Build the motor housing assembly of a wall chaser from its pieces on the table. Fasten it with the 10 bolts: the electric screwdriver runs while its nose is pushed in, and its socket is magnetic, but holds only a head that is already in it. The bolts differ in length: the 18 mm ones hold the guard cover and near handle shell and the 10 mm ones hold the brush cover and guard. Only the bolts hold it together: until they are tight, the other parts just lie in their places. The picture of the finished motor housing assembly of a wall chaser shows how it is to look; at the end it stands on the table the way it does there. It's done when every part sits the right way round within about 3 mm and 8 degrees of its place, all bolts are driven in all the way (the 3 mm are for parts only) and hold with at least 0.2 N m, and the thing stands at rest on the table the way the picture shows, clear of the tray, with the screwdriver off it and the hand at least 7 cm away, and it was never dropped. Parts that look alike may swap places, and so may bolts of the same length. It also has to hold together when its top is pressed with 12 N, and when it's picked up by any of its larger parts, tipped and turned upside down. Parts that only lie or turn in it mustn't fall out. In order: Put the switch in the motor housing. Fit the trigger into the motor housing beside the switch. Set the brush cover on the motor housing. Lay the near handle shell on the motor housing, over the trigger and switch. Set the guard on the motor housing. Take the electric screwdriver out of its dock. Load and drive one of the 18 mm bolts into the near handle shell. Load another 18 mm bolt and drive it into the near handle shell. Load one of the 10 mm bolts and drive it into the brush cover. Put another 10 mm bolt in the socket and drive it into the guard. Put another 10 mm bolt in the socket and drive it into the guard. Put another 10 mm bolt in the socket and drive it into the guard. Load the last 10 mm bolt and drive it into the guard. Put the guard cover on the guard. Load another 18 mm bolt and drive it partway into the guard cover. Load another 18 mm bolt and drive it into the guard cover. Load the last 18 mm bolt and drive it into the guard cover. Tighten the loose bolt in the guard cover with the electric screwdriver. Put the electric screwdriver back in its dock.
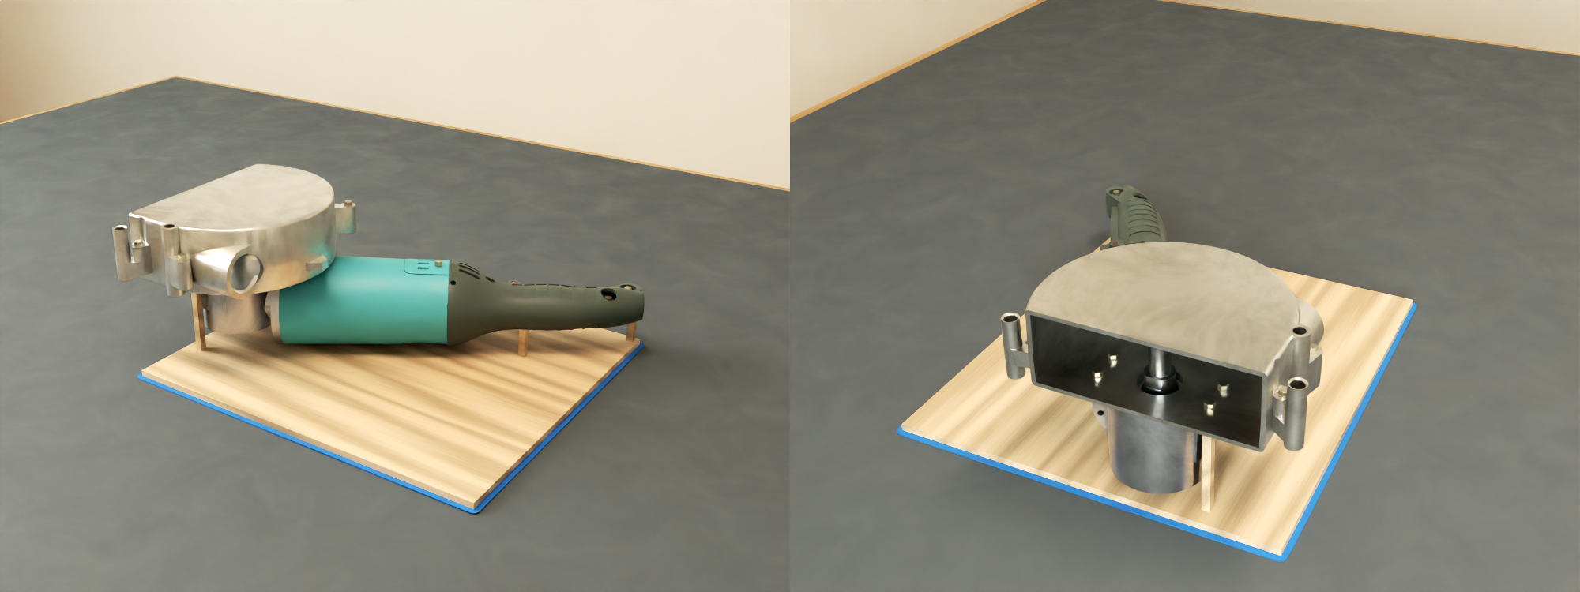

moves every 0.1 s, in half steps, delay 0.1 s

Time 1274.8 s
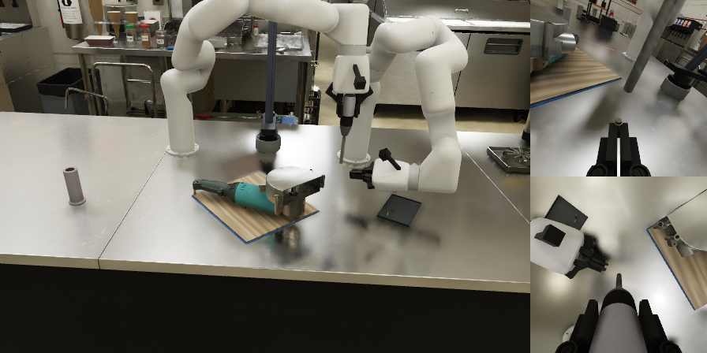C529 R563598527502598481400500493038e463542578 L572648526407512535530465589002e601547543

L465500513497500501500
L472500509
L484500506
L495500502
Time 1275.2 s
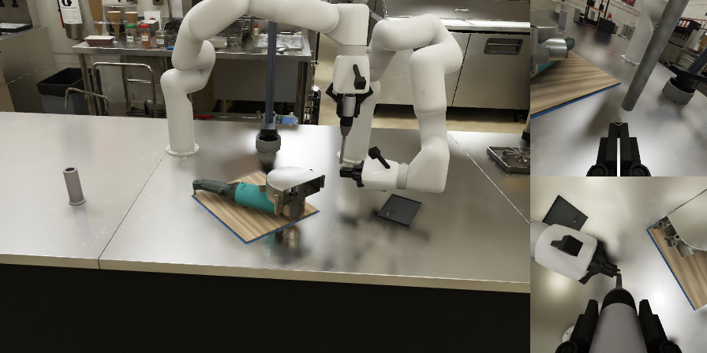C529 R563598527502598481400500493038e463542577 L566648528407512535530466589002e599546544

hold
hold
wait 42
L500494500
L500488500
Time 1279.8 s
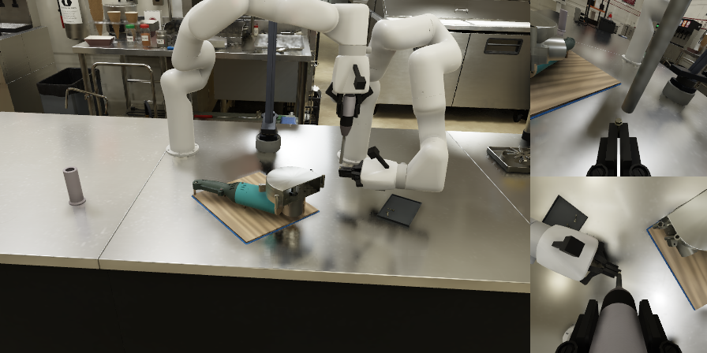C529 R563598527502598481400500493038e463542578 L566647528407512535530466589002e599545544

L500486500
L498488499
L500490500
L500492500
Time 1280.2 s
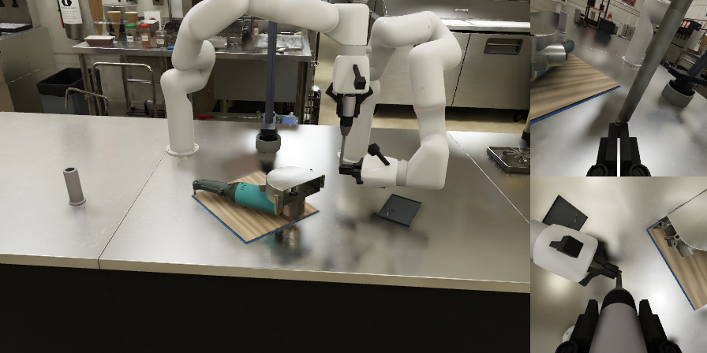C529 R563598527502598481400500493038e463542577 L566645528407512535530466589002e599544546

hold
L500498500
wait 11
L500498500
L499496502
L499496502492500503500
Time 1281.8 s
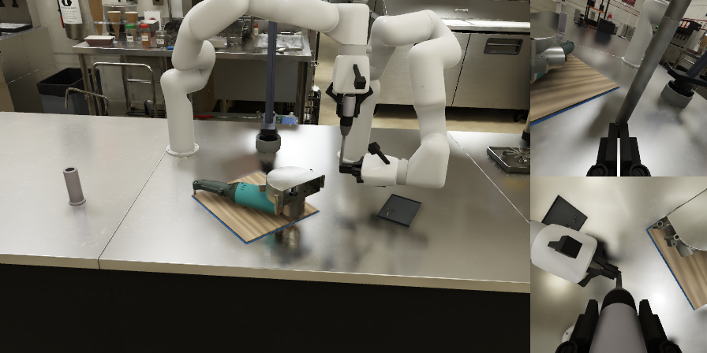C529 R563598527501598481400500493038e463542578 L566644528407512535530466589002e599543547

L500498500481500507500
L501500498473500510500
L499500497473500510500
L497500496473500510500
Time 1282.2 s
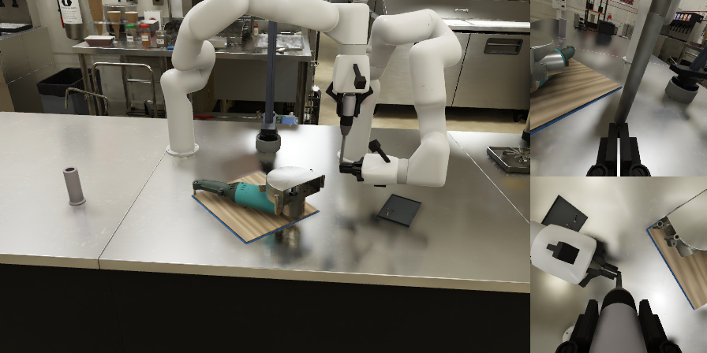C529 R563598527502598481400500493038e463542578 L566644528407512534531480593002e600543548

L497498496476500509500
L499498497484500506500
L500498500
R500500500 L500498500499500502500
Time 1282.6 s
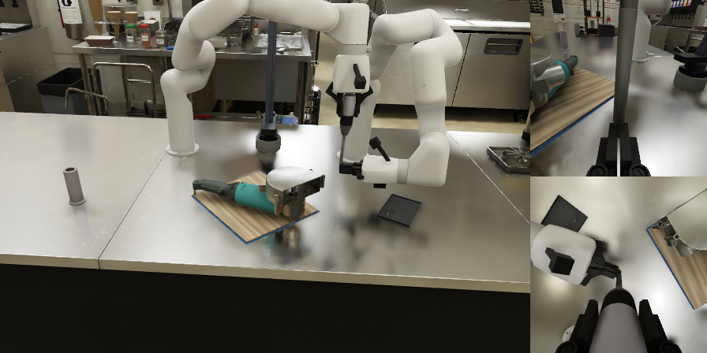C529 R563598527501598481400500493038e463542577 L566644527406512532532495595002e600542548

hold
hold
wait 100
Re500498509
Re507496523
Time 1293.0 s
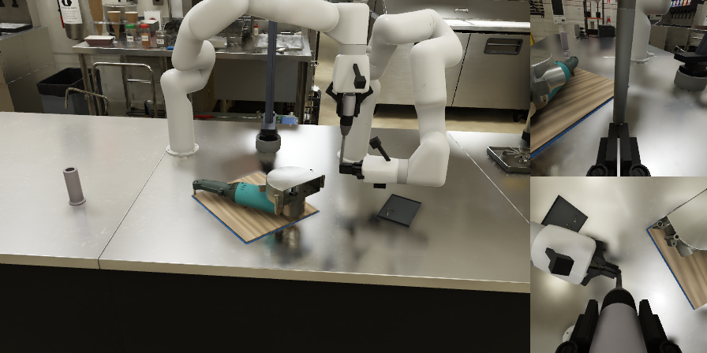C529 R563598527502598481400500493038e463542578 L566644527406512532532495595002e600542548

Re513494535
Re515496538
Re515498538
Re515500538
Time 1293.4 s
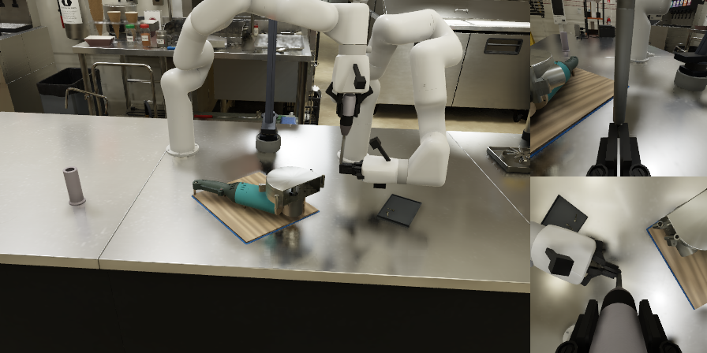C529 R563598527502598481400500493038e466541585 L566644527406512532532495595002e600542548

Re518502537
Re520506538
Re520508538
Re523512540
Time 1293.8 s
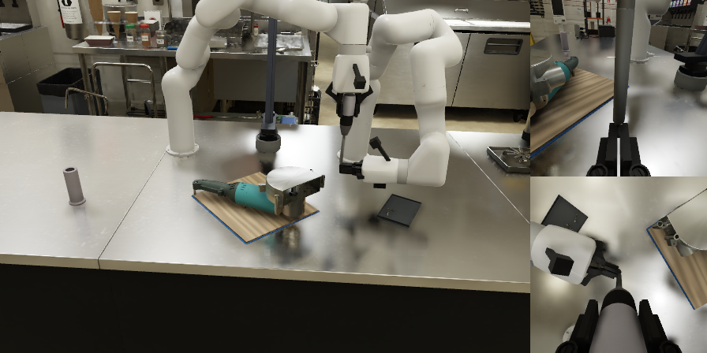C529 R563598527502598481400500493038e470542593 L566644527406512532532495595002e600542548

Re524514538
Re528520539
Re530524540
Re532528541
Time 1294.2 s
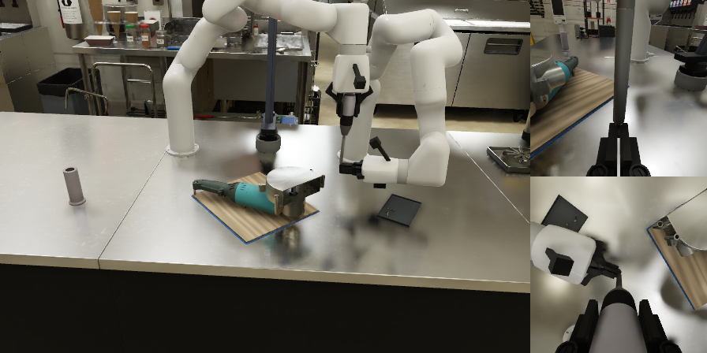C529 R563598527502598482400501493038e476546601 L566644527406512532532495595002e600542548

Re533534538
Re534540536
R500500500498518499500e531538523
R499498502498546499500
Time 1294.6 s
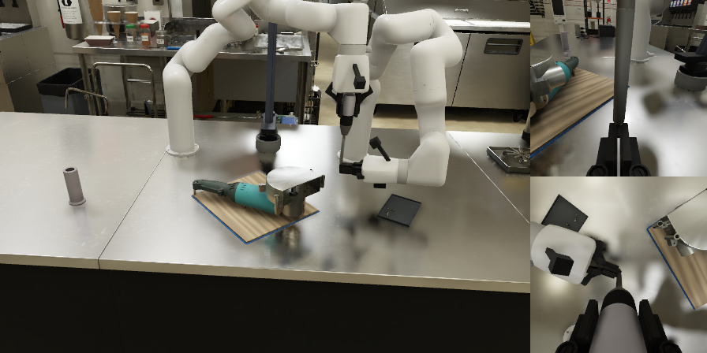C529 R563598527502598482400501494038e482553607 L566644527406512532531495595002e600542548

R497500501500564500500 L500500500
R497500501500566500500
R496500498501548498500
R498500499500524500500
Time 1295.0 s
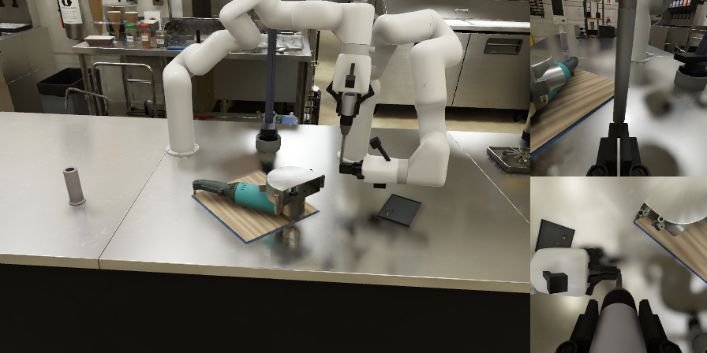C529 R563598527494598482407501536038e486557604 L566644527406512532532495595002e600542548

R501498498502478501500
R501498498502426501500
R501498498500392500500
R501498498501384498500
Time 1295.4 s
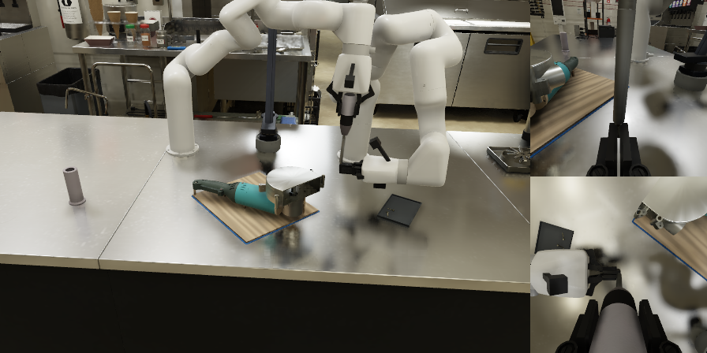C529 R563598527499598481400500508038e482553607 L566644527406512532532495595002e600543548

R501500498501384498500e462458502
R501498498500386500500
R502498501500414500500
R500498500500460500500
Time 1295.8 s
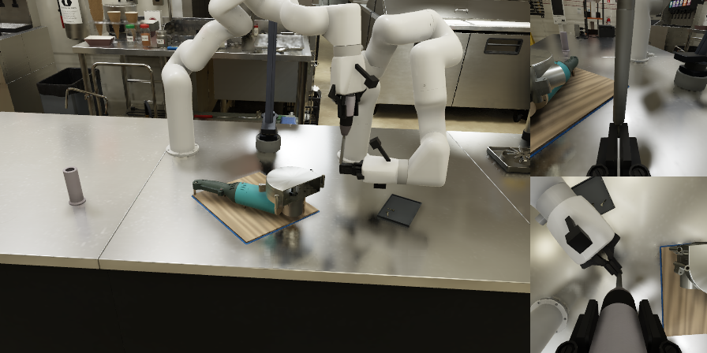C529 R564598527513598486426501432038e475545606 L566644527406512532532495595002e600542548

R498496499500518500500
R498496499500574500500e523522517
R498496499497600501500
R499496502497600501500 L500500500
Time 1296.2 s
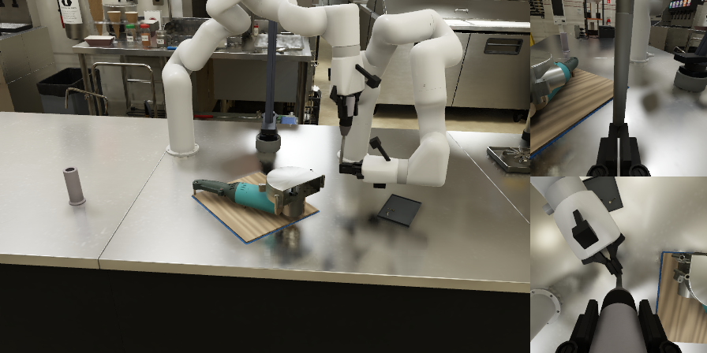C529 R563598527510598485412502453038e478549608 L566644527406512532532495595002e600542548

R499496502497580501500
R498496499499552502500
R498496499500520500500
R501498498500492500500
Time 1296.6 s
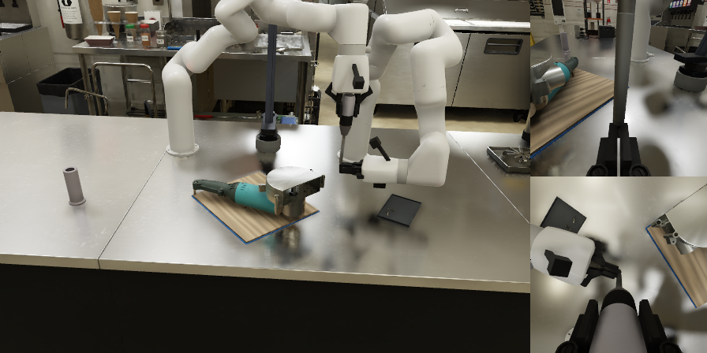C529 R563598527500598481400500501038e482553607 L565644527406512532532495595002e600542548

R500498500500482500500
R500498500
hold
hold
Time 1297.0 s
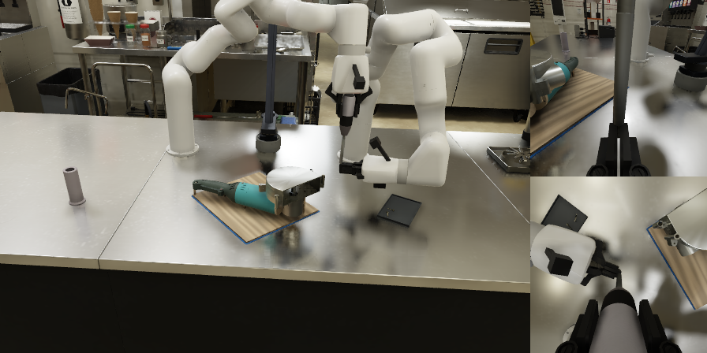C529 R563598527502598481400501493038e481552607 L566644527406512532532495595002e600542548

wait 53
L500502500500500500514
L500502500500500500505
hold
hold
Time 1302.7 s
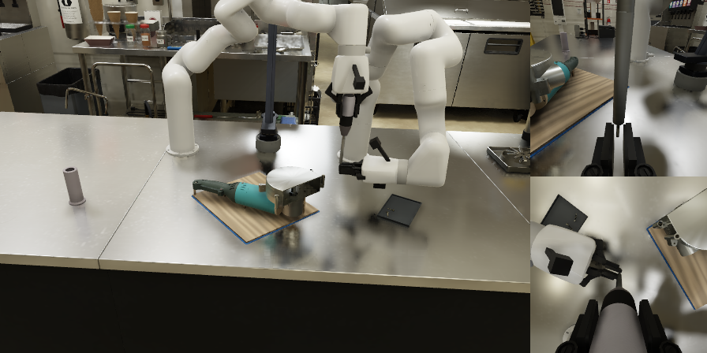C529 R563598527502598481400501493038e481552607 L566644527406512532532495595018e600543548

hold
hold
hold
L503498499
L507498499
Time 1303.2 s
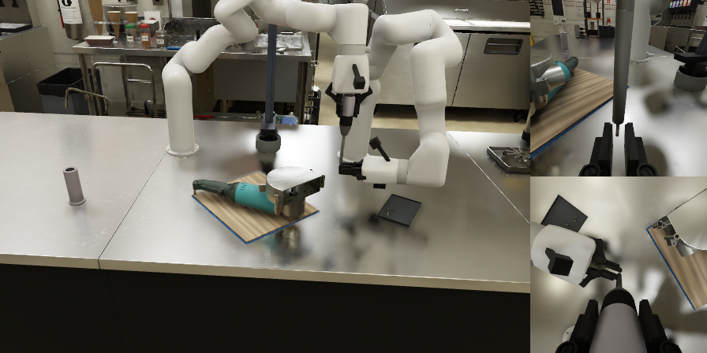C529 R563598527502598481400501493038e481552607 L566644527406512532532495595011e600543548

L516498494
L527498490
R500496500 L537496486501500498500
R498494499 L542496486504500495504e504506495
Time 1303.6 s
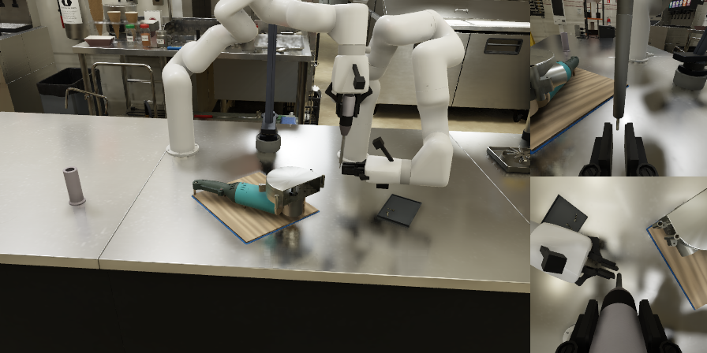C529 R563598527502598481400501493038e481552607 L570644526406512532532495595011e602543547

R492488494500498500500 L535496486511498490500
R483482490500496500500 L528498487518498486500
R469472481500494500500e488486503 L521500488520498481500
R458464476500492500500 L513502491524496478500
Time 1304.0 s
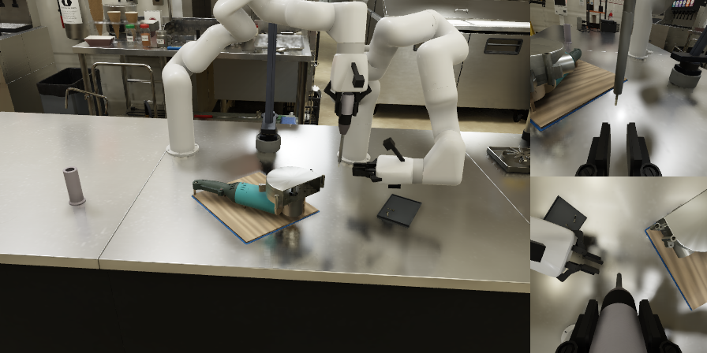C529 R560596525502598481400501491038e479550607 L577643523407517532529484594015e602543548

R448458469500492500500 L509504491526494477500
R441454466500490500500 L508504493527494475500
R439458465500490500500 L508504493527494475500
R439460465500488500500 L509502491527494475500
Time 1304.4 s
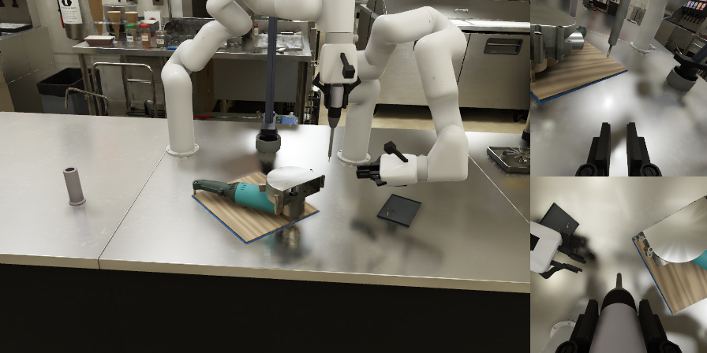C529 R549588519504598482401501484038e474544606 L579644521409527532521462590015e599541550

R436462461500488500500 L508504493527492475500
R434468461502488501500e473478492 L511504490523490473500
R432476462502488501500 L511506492525490474500
R432482462500488500500 L509504491525490474500
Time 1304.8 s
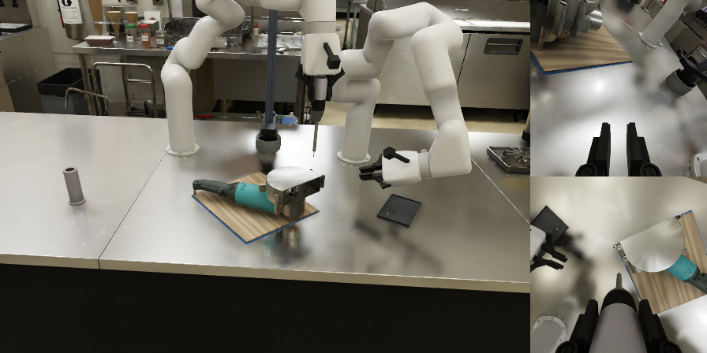C529 R536581511505598482403501475038e467539604 L581645520413537533507443582015e597539553

R431488459500488500500 L511502492525488474500
R431496459500488500500 L511502492523486473500
R431500459500488500500 L509504491523486475500
R431502459500488500500e473486492 L509504491523486475500
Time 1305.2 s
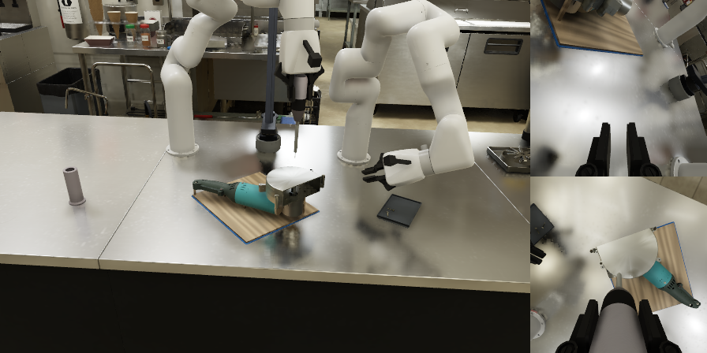C529 R521579502507598483406501467038e460535602 L583645518418547533488430570015e595536556

R433506460500488500500 L509504491523486473500
R434514462500488500500 L511502492523484473500
R441522466498490499500 L509504491523484475500
R456528475498492499500 L512504493521482474500
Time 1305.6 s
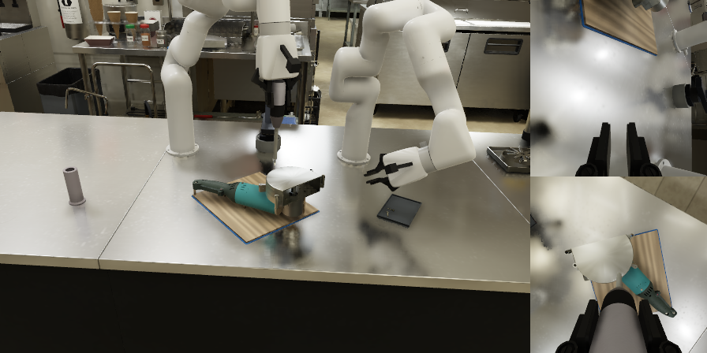C529 R507582494508598484409501459038e455532600 L585646516424556533467423554015e593535558

R472532485500494500500 L509502491519484474500
R482530492 L511502492519482474500
R491524496500498500500e505502503 L509504491520480476500
R498516499 L511504492520480476500
